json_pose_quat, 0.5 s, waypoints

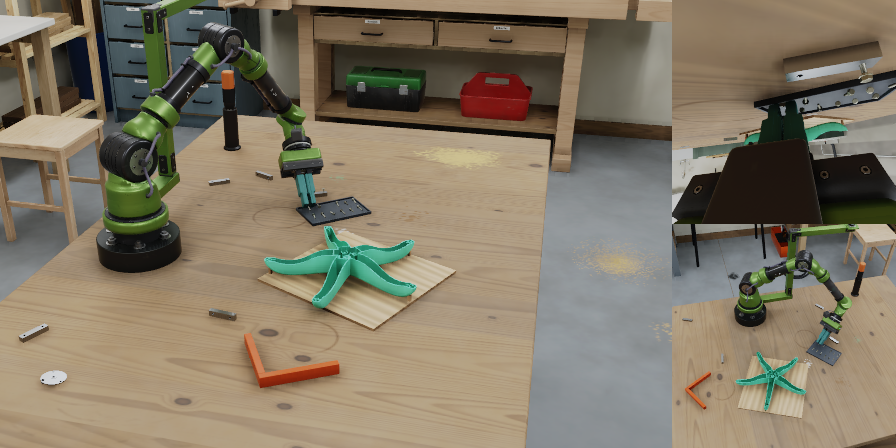R 279 294 22, 36 -61 -70, 86 51 0, 6. Camera 788 -1380 809, -23 87 -44, 97 25 -1
{"arm": {"position": [0.279, 0.294, 0.022], "rotation": [0.334, 0.455, 0.803, -0.192], "gripper": 0.006}}

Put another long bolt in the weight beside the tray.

{"arm": {"position": [0.278, 0.299, 0.051], "rotation": [0.290, 0.463, 0.821, -0.166], "gripper": 0.000}}
